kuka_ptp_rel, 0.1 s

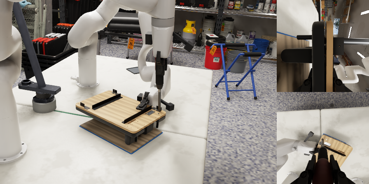R joints 20 7 11 100 2 68 31, 514 -44 285, 4 10 -99, -2 -99 -10, 33. L joints 8 40 7 121 93 83 -72, 447 -19 82, -14 -99 -2, -1 -2 100, 24. Camera 670 -1010 610, -22 89 -40, 96 26 5

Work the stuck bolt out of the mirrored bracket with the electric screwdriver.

R: GRIP(1.6)
L: GRIP(0.3)
